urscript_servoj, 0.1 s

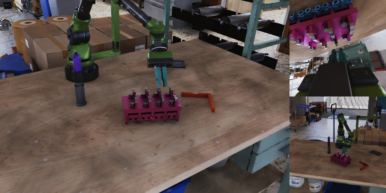R joints -2 30 31 102 -89 57 -91, 513 124 147, 61 -28 -74, 45 89 2, 11. Camera 1270 -463 631, -72 49 -49, 55 84 2
servoj([-0.0282, 0.5239, 0.5471, 1.7776, -1.5481, 0.9896, -1.5879])
rq_move(225)

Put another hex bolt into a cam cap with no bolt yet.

servoj([-0.0282, 0.5052, 0.5864, 1.7409, -1.4522, 1.0317, -1.6798])
